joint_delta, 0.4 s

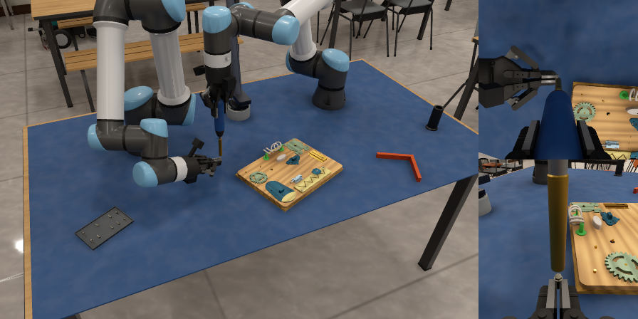R joints -26 12 133 83 49 19, 362 -241 84, -32 88 -35, 94 34 0, 2. L joints 54 28 64 92 90 78, 355 -218 285, 0 0 -100, -41 91 0, 32. Camera 1337 -579 925, -71 31 -63, 40 92 1

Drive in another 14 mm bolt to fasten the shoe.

R500500500500500500498 L500502506509500500468
